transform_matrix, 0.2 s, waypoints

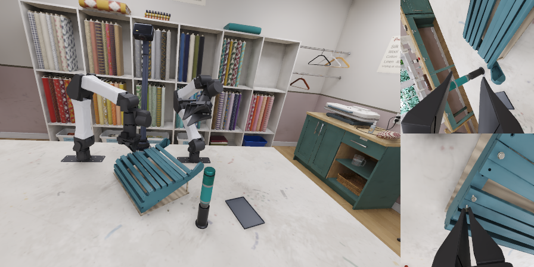R 154 -22 111, 11 -3 -99, 34 94 0, 6. L 193 223 289, 68 -40 -62, -38 53 -76, 44. Camera 990 135 556, -91 18 -37, 15 98 11
right matrix: -0.934 0.340 0.106 0.154 0.338 0.940 -0.034 -0.022 -0.111 0.004 -0.994 0.111; gripper: 0.006
left matrix: -0.629 -0.382 0.677 0.193 -0.749 0.530 -0.397 0.223 -0.207 -0.757 -0.620 0.289; gripper: 0.044

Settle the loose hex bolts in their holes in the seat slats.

right gripper: 0.000
left matrix: -0.629 -0.383 0.677 0.193 -0.749 0.530 -0.397 0.223 -0.207 -0.757 -0.620 0.289
